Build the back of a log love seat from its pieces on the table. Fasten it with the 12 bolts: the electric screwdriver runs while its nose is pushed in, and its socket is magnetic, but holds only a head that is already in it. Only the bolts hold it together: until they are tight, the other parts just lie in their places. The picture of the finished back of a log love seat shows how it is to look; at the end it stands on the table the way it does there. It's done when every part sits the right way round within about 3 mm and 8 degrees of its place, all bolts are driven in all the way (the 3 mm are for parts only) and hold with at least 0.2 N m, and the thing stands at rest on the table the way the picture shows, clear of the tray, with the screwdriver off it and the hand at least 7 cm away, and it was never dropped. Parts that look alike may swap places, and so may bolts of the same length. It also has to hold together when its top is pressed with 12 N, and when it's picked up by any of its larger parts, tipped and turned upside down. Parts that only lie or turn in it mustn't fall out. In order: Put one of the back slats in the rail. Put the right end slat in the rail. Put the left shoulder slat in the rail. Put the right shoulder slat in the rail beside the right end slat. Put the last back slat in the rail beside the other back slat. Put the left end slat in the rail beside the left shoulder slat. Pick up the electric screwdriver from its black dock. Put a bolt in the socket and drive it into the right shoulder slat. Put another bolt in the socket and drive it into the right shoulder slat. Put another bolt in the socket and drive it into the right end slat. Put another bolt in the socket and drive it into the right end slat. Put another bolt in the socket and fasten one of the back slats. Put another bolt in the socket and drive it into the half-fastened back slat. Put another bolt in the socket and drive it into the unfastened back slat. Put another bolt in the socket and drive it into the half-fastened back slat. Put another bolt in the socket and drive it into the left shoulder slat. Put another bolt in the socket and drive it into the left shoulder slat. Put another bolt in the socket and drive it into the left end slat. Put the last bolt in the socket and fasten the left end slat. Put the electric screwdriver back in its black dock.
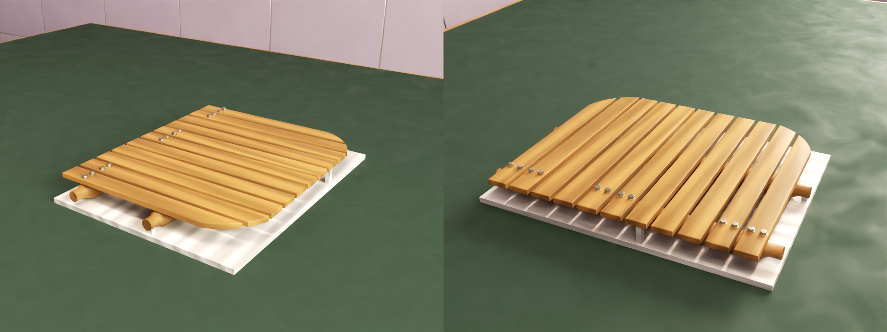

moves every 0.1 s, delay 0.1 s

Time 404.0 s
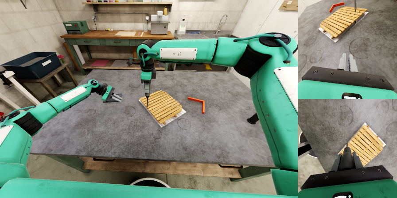C544 R500593363500600501511499599034e582529324 L444638388577564499467539414009e370591301

R544507471 L469504513519520527500
R544508472 L469503513518521528500
R539509475 L467502514515523528500
R530511479e528504487 L466502513512523527500
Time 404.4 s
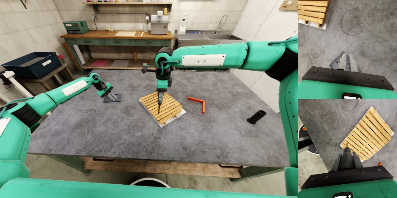C544 R518597352500600501511499599034e601528318 L430640395546589502429538441009e371582306

R518511487 L464502515510523527500
R508510495 L462502516507523526500
R502506499 L465503514504520521500e514487514
L471507511502515516500
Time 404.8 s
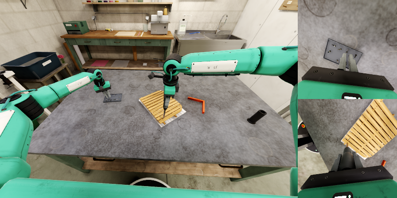C544 R524601348500600500511500599034e610529314 L414641401511599504404512473009e375575311

L482510507502508510500
R501498498 L494511502501503504500
L499508499
hold
